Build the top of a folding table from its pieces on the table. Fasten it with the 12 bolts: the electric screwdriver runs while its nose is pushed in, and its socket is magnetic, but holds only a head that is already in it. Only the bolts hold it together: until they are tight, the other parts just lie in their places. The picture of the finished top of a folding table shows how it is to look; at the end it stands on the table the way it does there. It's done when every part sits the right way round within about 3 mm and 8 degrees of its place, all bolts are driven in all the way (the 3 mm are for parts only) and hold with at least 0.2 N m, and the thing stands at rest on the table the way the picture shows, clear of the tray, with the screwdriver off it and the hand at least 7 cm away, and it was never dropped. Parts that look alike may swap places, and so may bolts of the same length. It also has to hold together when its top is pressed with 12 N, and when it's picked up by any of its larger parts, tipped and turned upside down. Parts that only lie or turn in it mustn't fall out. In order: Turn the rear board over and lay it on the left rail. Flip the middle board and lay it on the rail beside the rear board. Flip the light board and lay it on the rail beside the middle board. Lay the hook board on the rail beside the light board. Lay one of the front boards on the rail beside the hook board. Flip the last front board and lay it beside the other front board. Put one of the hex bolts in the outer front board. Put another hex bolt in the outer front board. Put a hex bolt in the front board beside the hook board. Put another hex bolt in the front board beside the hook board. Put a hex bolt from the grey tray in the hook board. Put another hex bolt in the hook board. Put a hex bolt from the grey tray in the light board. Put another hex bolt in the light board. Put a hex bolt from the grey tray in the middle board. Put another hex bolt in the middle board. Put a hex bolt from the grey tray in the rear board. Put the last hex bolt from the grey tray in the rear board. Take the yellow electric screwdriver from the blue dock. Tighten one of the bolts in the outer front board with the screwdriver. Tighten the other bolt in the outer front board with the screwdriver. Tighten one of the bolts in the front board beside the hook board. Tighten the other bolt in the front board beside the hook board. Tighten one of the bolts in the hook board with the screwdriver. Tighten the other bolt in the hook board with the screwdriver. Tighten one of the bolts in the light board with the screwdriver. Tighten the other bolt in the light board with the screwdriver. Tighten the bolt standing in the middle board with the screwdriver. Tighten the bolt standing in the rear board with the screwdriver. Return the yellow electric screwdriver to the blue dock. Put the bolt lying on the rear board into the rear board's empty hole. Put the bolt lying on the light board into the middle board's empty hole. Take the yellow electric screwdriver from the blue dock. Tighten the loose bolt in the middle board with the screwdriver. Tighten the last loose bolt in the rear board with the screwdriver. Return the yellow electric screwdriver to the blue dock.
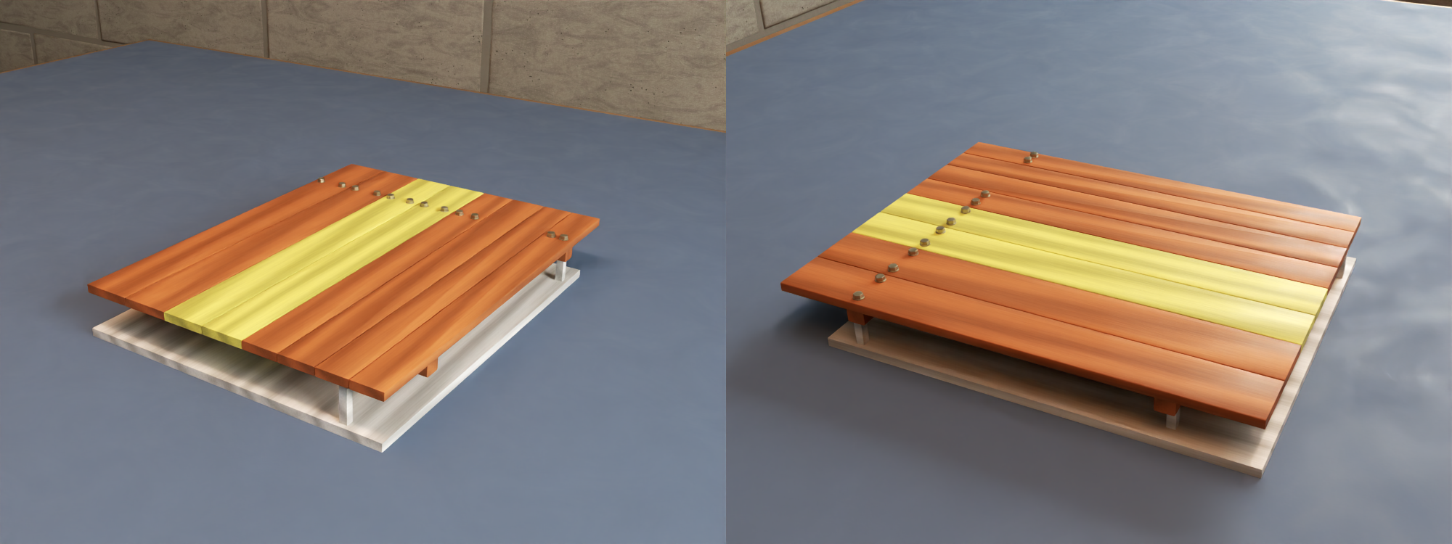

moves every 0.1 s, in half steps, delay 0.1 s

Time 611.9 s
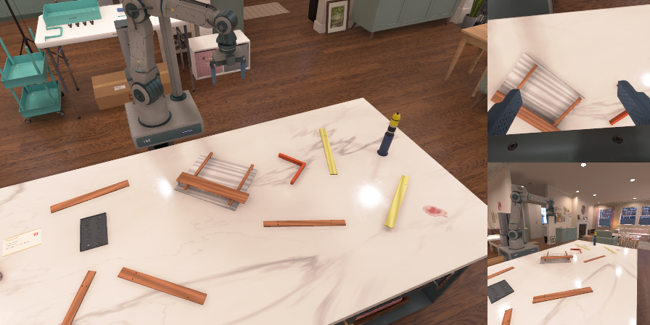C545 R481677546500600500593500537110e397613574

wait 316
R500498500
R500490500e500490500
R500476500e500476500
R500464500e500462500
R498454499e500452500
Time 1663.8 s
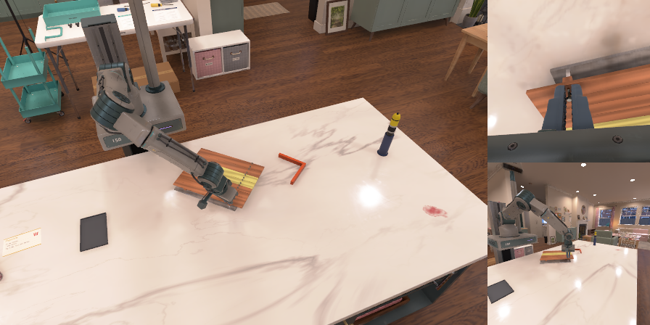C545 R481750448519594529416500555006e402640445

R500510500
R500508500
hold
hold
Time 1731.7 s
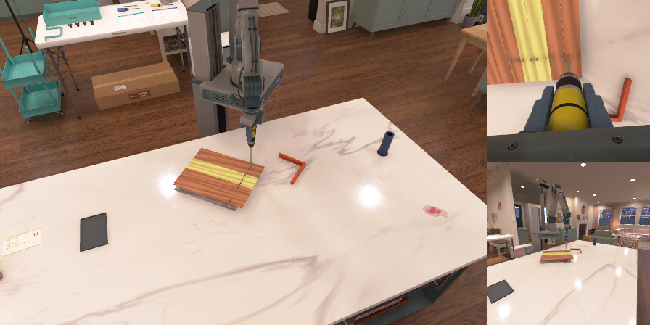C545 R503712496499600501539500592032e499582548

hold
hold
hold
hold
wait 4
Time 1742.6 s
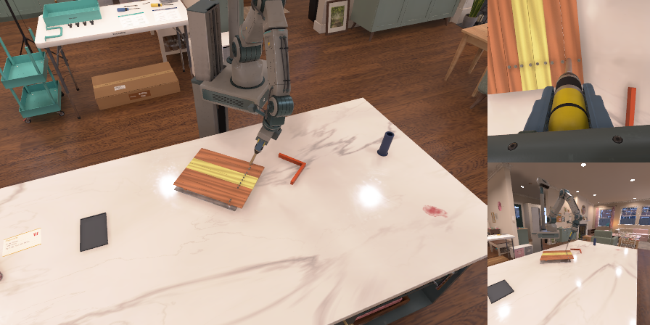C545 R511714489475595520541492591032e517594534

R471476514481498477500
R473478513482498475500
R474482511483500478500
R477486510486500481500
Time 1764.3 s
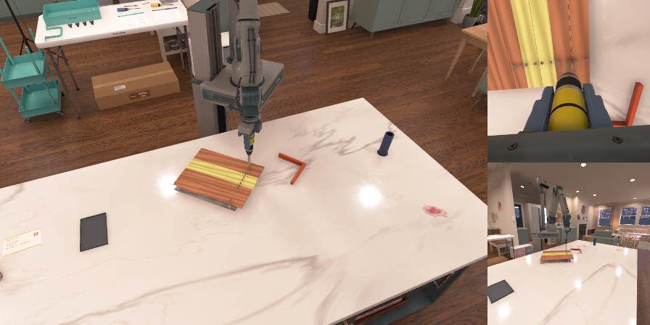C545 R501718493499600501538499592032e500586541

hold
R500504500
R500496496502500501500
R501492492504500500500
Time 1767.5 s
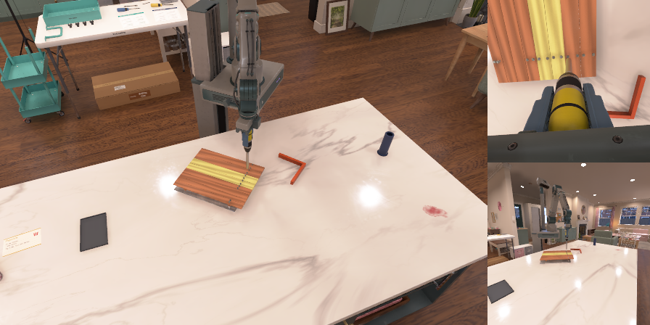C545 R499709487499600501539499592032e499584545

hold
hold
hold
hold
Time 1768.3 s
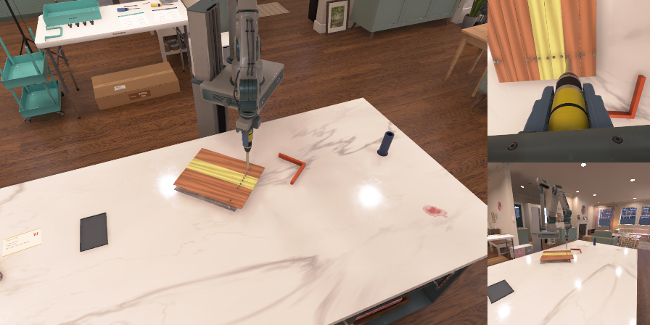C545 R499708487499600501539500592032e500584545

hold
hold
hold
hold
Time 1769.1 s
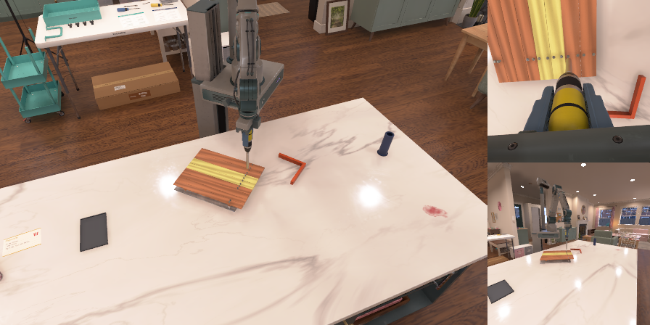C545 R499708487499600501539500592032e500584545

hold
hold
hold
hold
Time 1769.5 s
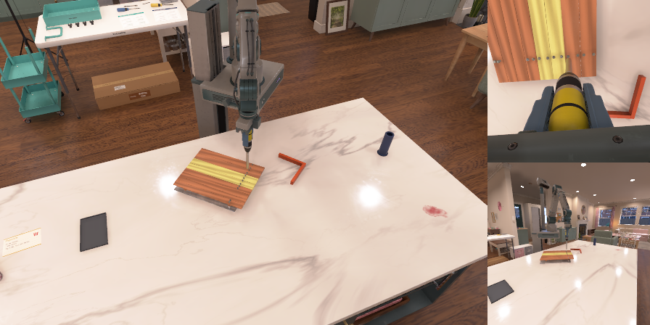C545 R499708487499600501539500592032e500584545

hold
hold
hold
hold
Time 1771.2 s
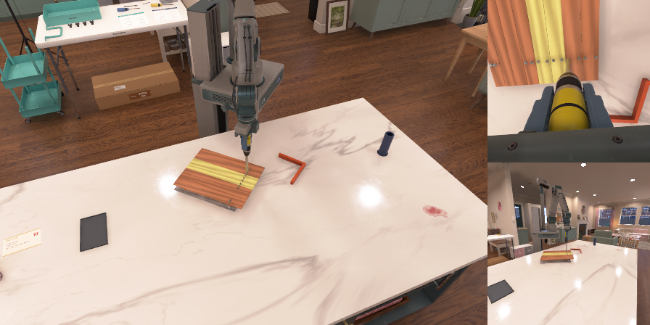C545 R498714487500600500539500592032e497586542

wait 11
R500502500
R500506500
R500508500
R500508500
R499508502
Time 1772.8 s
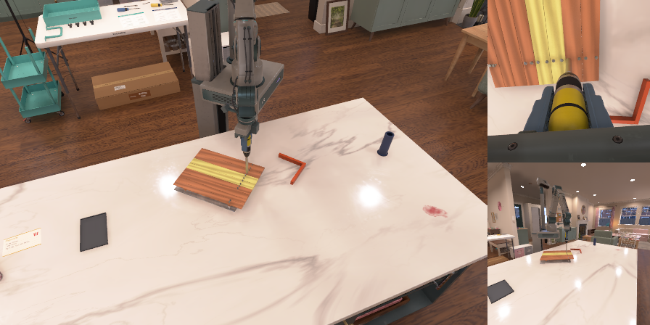C545 R498715487500600500539500592032e497587541

R499508502
R499508502
hold
R500506500
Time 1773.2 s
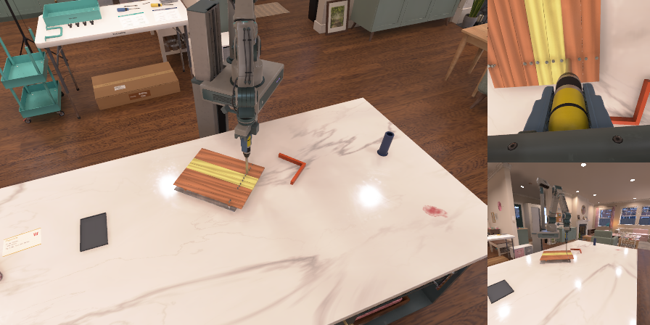C545 R498716487501600500539500592032e497587540

hold
R500506500
R500508500
hold
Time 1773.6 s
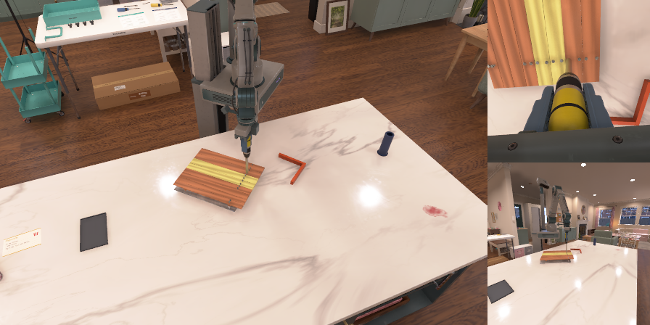C545 R498716487500600500539500592032e497587540

hold
hold
R499506502
R499508502
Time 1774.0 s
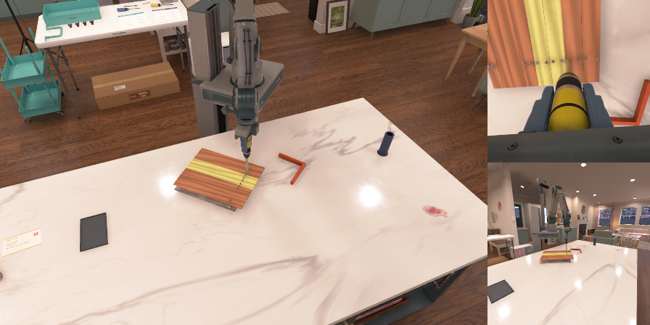C545 R498716487500600500539500592032e497587540

hold
hold
hold
hold
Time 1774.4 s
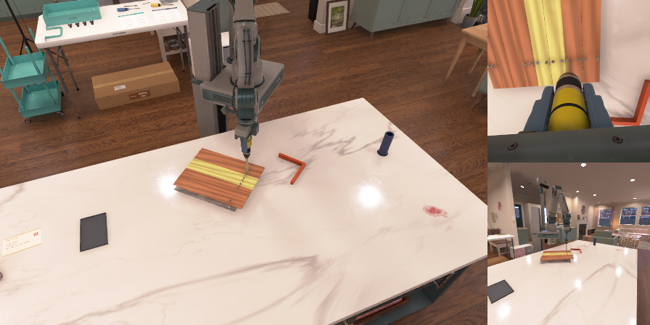C545 R498717487501600500539500592032e497587540

R500508500
hold
hold
hold
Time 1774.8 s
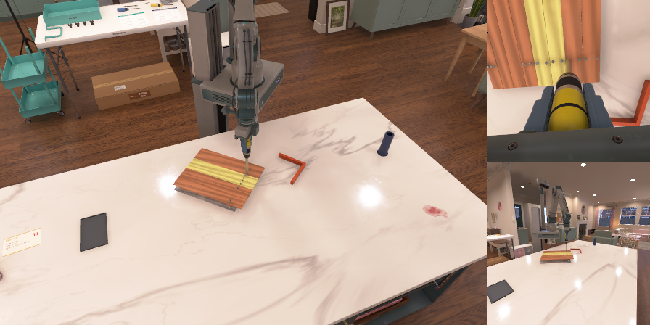C545 R498717487501600500539500592032e497588539

hold
hold
R499508502
hold
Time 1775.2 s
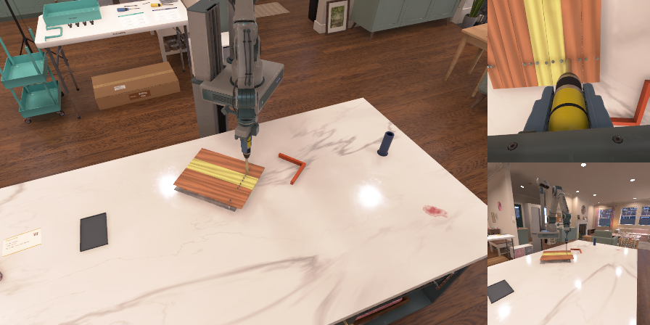C545 R498717487501600500539500592032e497588539

hold
hold
hold
R500508500
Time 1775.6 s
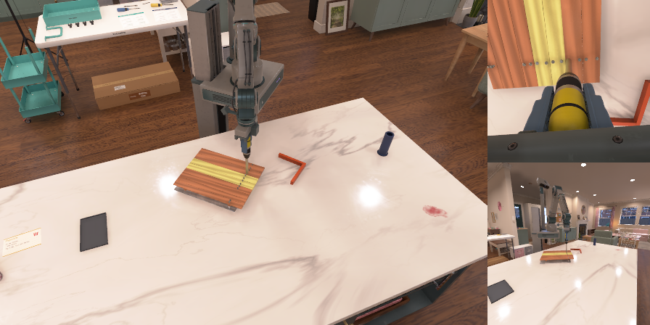C545 R498717487501600500539500592032e497588539

hold
hold
hold
hold
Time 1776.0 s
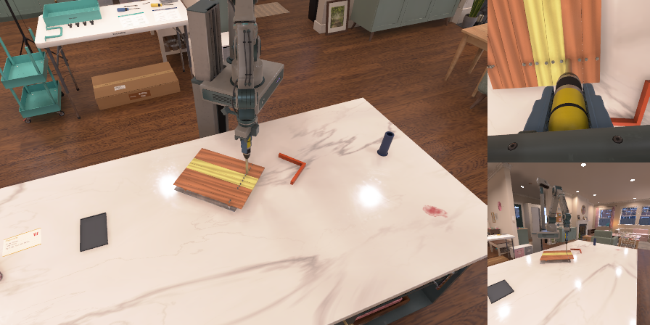C545 R498717487500600500539500592032e497588539

hold
hold
R499508502
hold
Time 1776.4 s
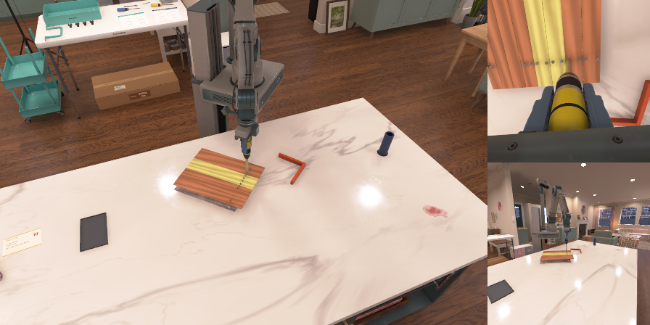C545 R498717487500600500539500592032e497588539

hold
hold
hold
R500508500
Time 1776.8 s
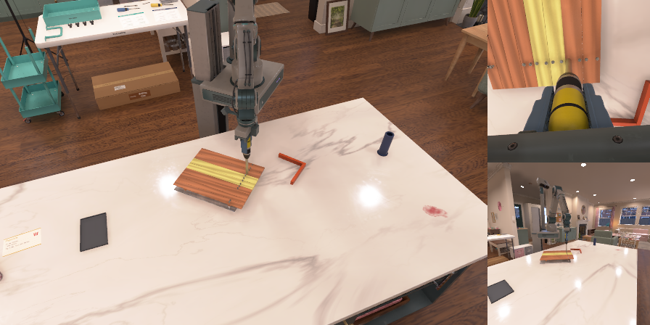C545 R498717487501600500539500592032e497588539

hold
hold
hold
hold
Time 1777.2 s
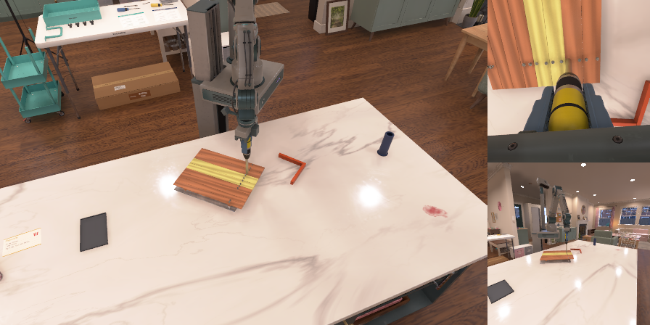C545 R498718487500600500539500592032e497588539

hold
hold
hold
R499508502
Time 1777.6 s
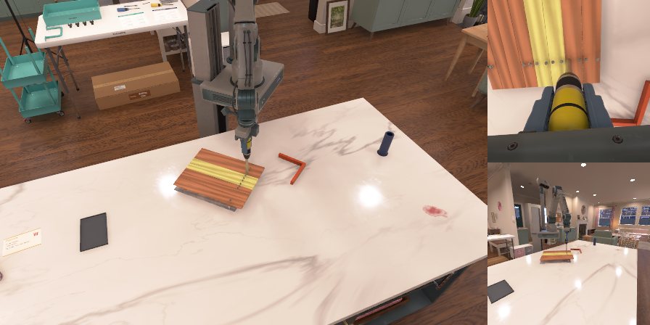C545 R498718487500600500539500592032e497588539

hold
hold
hold
hold
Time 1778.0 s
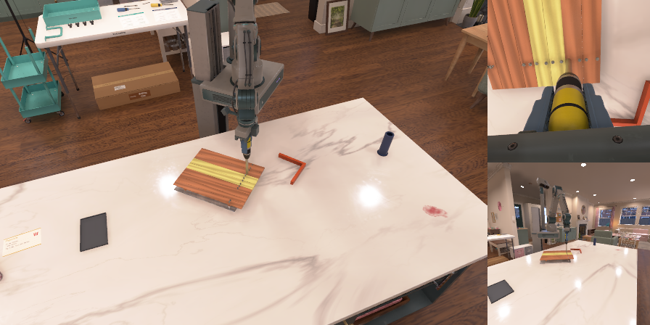C545 R498718487500600500539500592032e497588539

hold
hold
hold
hold
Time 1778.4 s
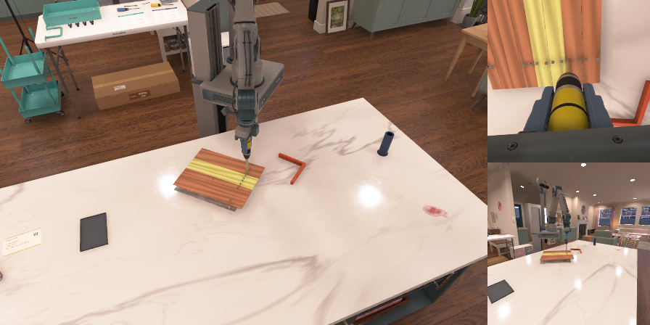C545 R498718487500600500539500592032e497588539

hold
hold
hold
hold
hold
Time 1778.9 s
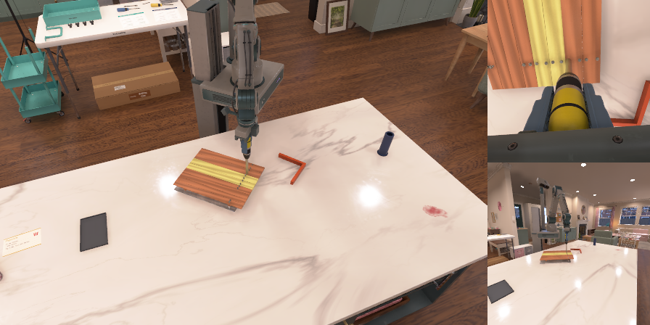C545 R498718487500600500539500592032e497588539

hold
hold
hold
hold
hold
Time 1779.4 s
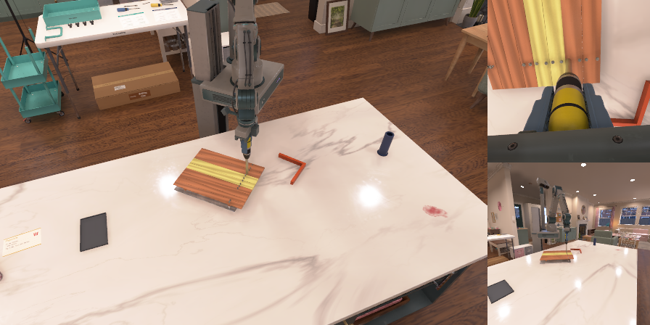C545 R498718487500600500539500592032e497588539

hold
R500500506500500500500
R500494511497500501500
R497496518494500500500
R496500524490500498500
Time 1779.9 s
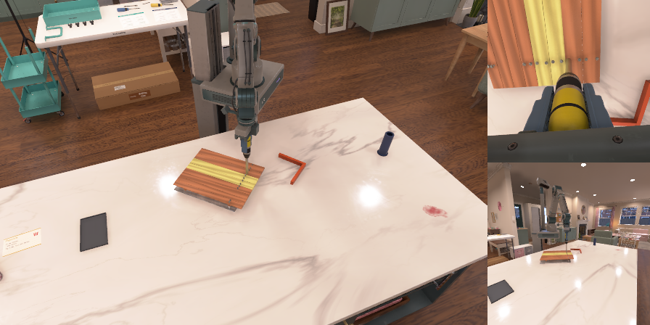C545 R498717488500600498539501592032e497587540

R496500526488502497500
R498502525489502500500
R499502523489500500500
R496504524489500500500
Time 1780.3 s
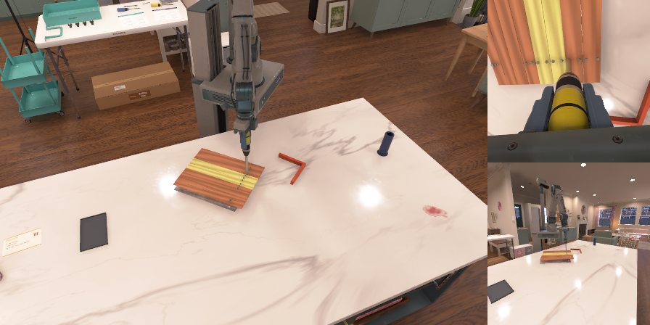C545 R498717492502599487540511591032e496584545

R495504524488502497500
R495506522488502497500
R497508523489502500500
R497508523489502500500
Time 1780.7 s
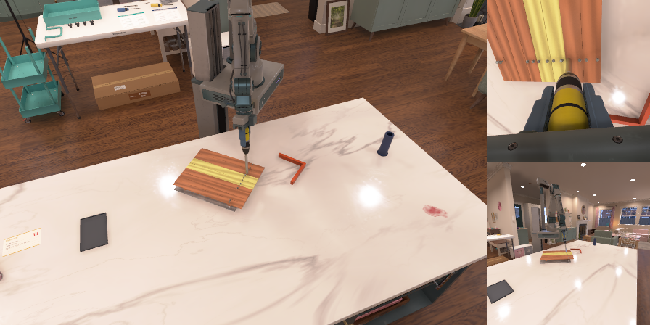C545 R497718497504597475541522589032e493582549

R498508521489502500500
R497508518490502498500
R499500513492502499500
R500492504496502500500
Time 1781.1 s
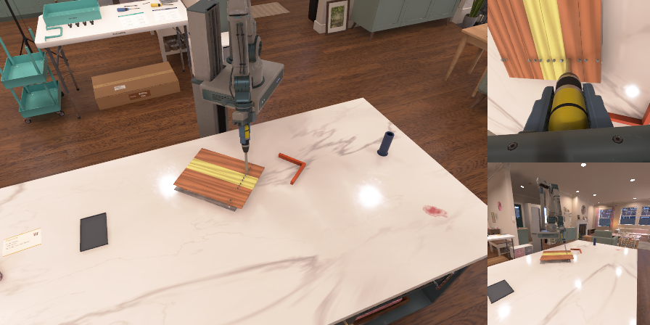C545 R497719501505593464542531585032e491581550

R501484498
R502482496
R501480487508498501500
R502480473516496502500
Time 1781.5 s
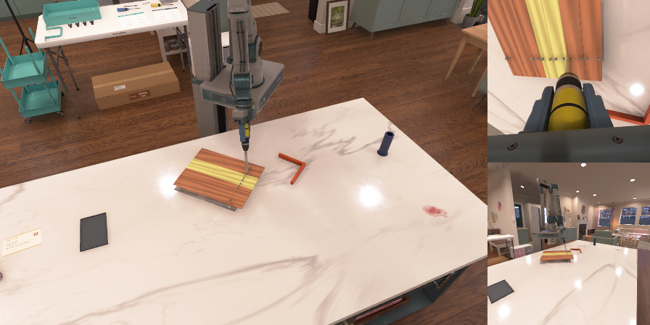C545 R497717501504592462543533584032e492580553

R505478461524496504500
R505478457528498505500
R505476452530498506500
R505478452531498504500
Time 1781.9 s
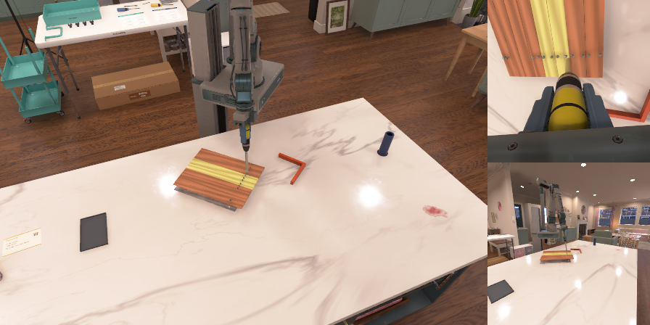C545 R498713494502597478540519589032e495580552

R504482454528498505500
R503486462524500504500
R503492477514500502500
hold
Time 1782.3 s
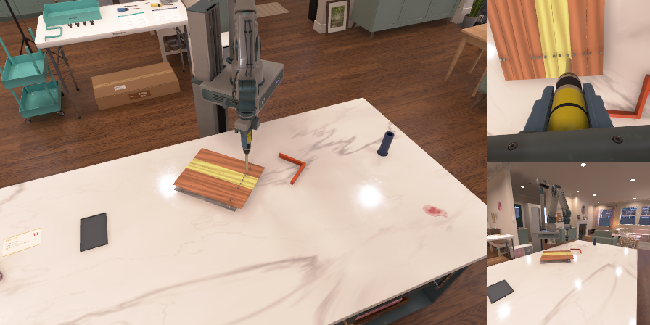C545 R499709485499600499539501592032e498585544

R500498500
hold
hold
hold
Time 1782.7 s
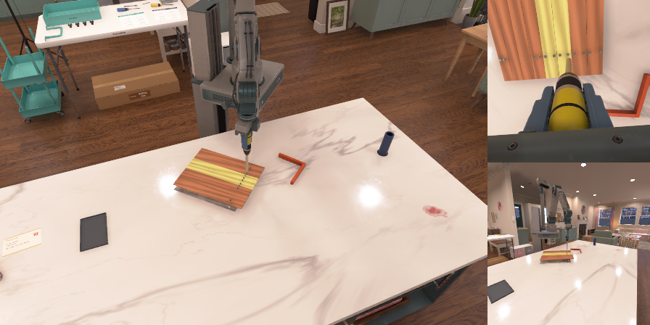C545 R499709484499600501539499592032e498585543

hold
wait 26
R497506501
R490522503
R488530504
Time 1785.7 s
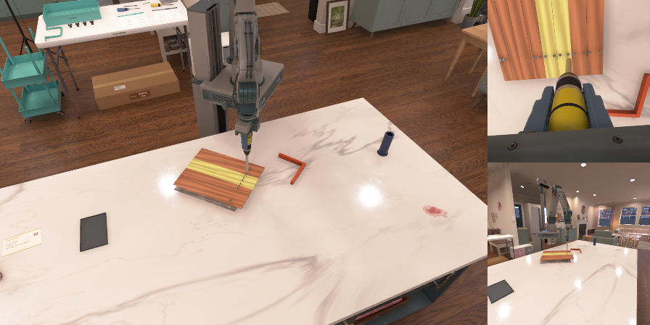C545 R499709484499600501539500592032e498586542

R493520501
R497506501
hold
hold
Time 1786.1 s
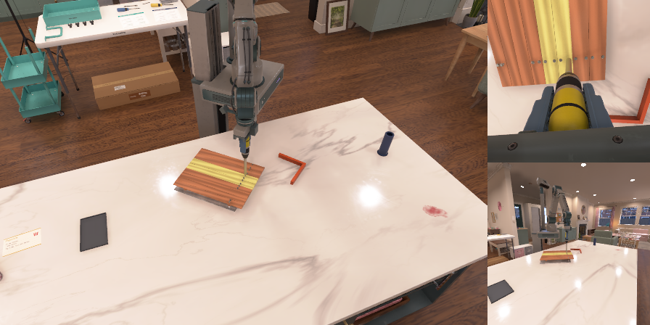C545 R497714484499600501539500592032e497587540

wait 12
R500500500
R500504500
R500506500
R500508500
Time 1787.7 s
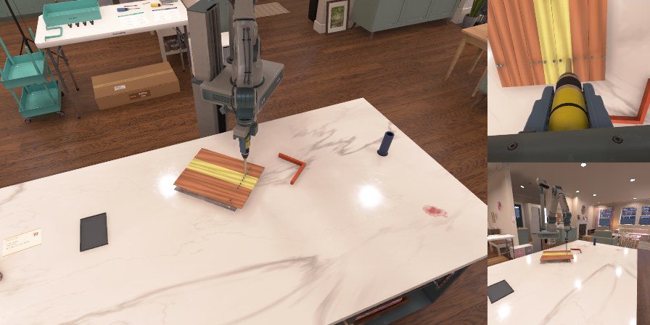C545 R497714484499600501539500592032e497588539

R500508500
R500508500
R498508499
hold
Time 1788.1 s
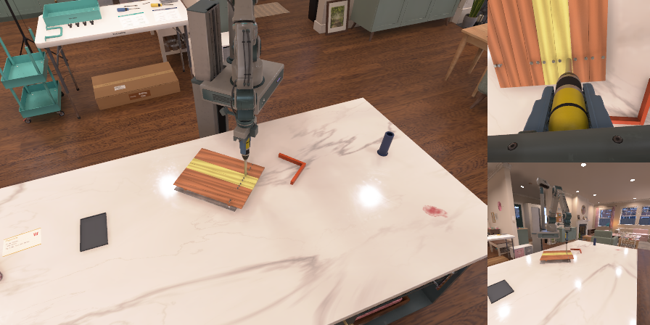C545 R497716484500600501539499592032e497588538

hold
hold
R499506502
R500508500
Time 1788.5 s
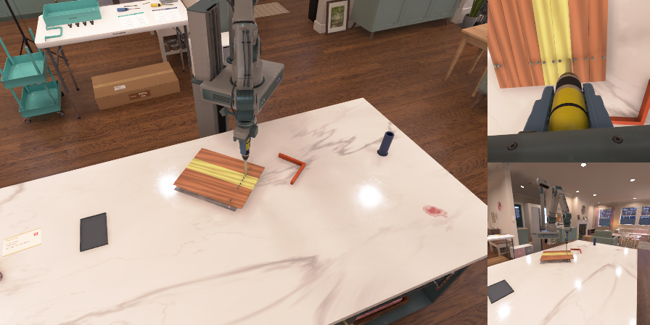C545 R497716484500600501539499592032e497589538

hold
R500506500
hold
hold
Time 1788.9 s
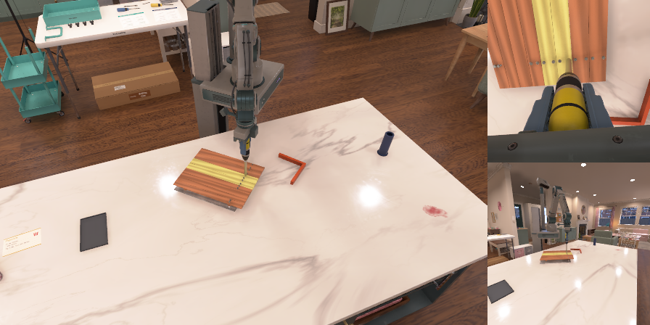C545 R497716484500600501539499592032e497589538

R500508500
hold
hold
hold
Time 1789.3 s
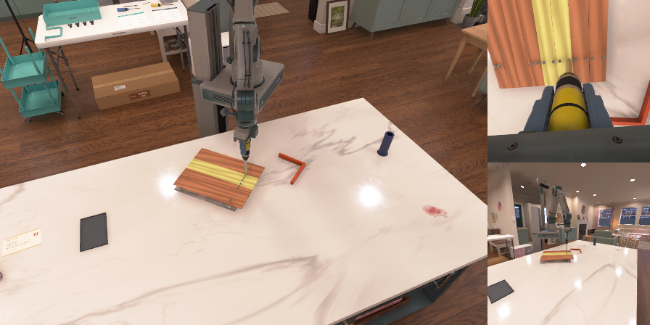C545 R497716484500600501539499592032e497589538

hold
R499508502
hold
hold
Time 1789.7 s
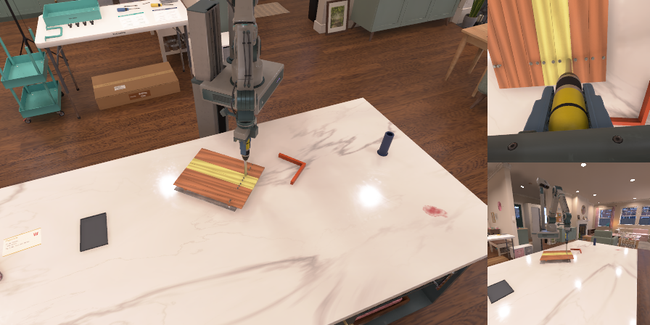C545 R497717484500600501539499592032e497589538

hold
R500508500
hold
hold
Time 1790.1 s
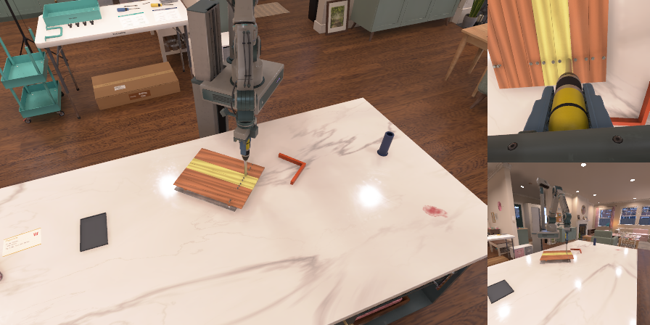C545 R497717484500600501539499592032e497589538

hold
hold
hold
R500508500
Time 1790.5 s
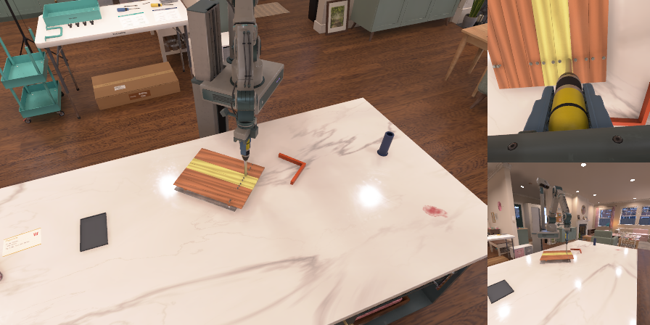C545 R497717484500600501539499592032e497589537

hold
hold
hold
R499508502
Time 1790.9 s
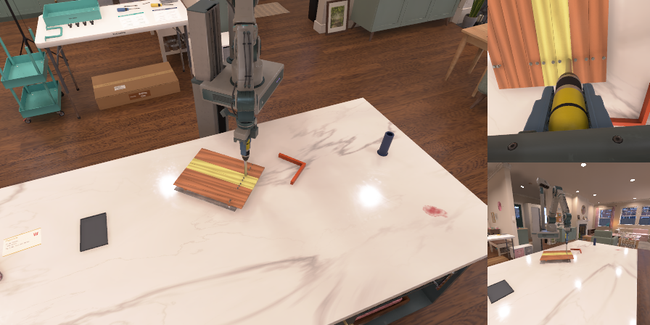C545 R497717484499600501539499592032e497589537

hold
hold
hold
R500508500
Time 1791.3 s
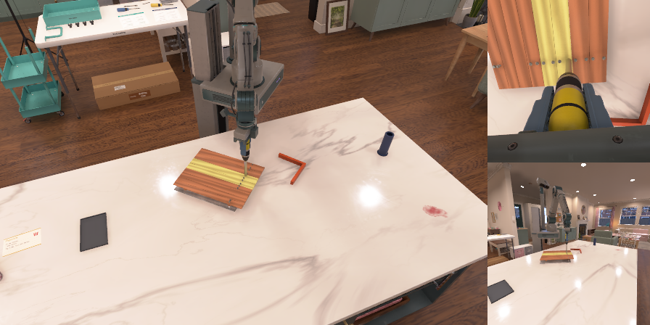C545 R497717484500600501539500592032e497589537

hold
hold
hold
hold
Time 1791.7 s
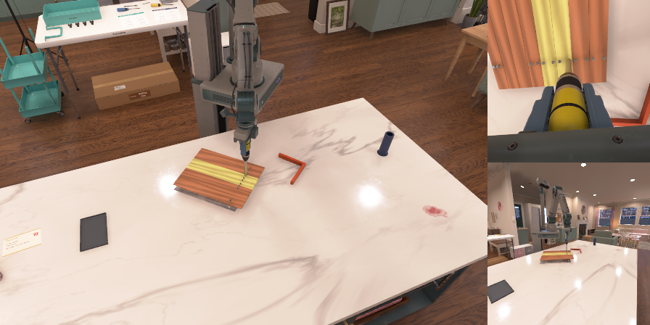C545 R497717484500600501539499592032e497589537

R500508500
hold
hold
hold
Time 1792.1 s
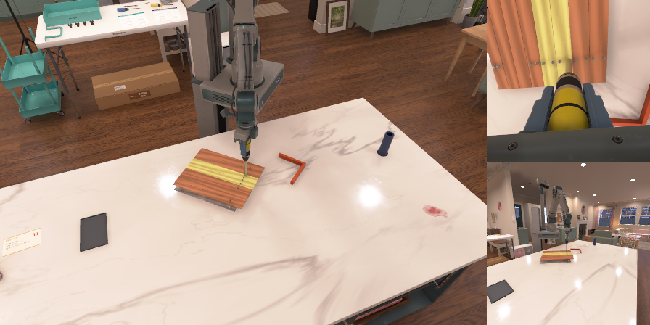C545 R497718484499600501539499592032e497589537

R497508501
hold
R500508500
hold
